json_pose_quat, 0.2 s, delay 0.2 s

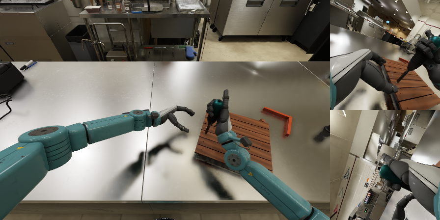R 518 -143 234, 45 79 41, 87 -50 0, 0, tips 66 96 78, 20 29 80, 5 25 66. L 523 -105 101, -33 -88 -34, -94 35 -1, 82, tips 15 -1 124, 21 -97 126, 4 -98 125. Base. Head 0 48. Camera 151 0 590, 67 0 -74, 0 -100 0
{"right": {"position": [0.518, -0.143, 0.234], "rotation": [0.422, -0.470, -0.271, -0.726], "gripper": 0.000, "thumb": [0.066, 0.096, 0.078], "index": [0.020, 0.029, 0.080], "middle": [0.005, 0.025, 0.066]}, "left": {"position": [0.523, -0.105, 0.101], "rotation": [0.470, 0.466, -0.673, 0.329], "gripper": 0.082, "thumb": [0.015, -0.001, 0.124], "index": [0.021, -0.097, 0.126], "middle": [0.004, -0.098, 0.125]}, "base": [0.000, 0.000, 0.000], "head": [-0.001, 0.839]}

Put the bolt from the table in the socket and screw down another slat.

{"right": {"position": [0.518, -0.143, 0.231], "rotation": [0.421, -0.472, -0.272, -0.725], "thumb": [0.065, 0.096, 0.080], "index": [0.021, 0.029, 0.069], "middle": [0.005, 0.029, 0.060]}, "left": {"position": [0.514, -0.123, 0.131], "rotation": [0.552, 0.423, -0.606, 0.386], "gripper": 0.059, "thumb": [0.015, -0.011, 0.124], "index": [0.021, -0.085, 0.125], "middle": [0.004, -0.085, 0.125]}}
